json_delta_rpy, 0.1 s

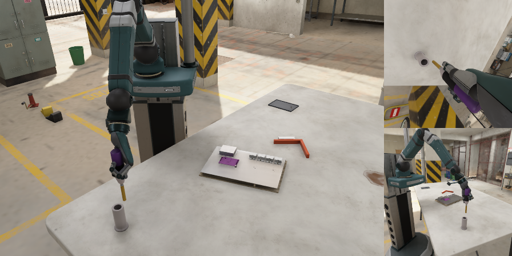R 709 -2 238, 67 -54 -52, 14 77 -62, 0, tips 72 92 78, 22 48 84, 5 41 72. Base. Camera 1451 352 815, -87 -10 -48, -10 99 -4

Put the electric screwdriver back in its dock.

{"arm": {"position": {"x": 0.7, "y": -5.2, "z": -5.8}, "rotation": {"roll": 0.0, "pitch": 0.1, "yaw": -0.3}}}
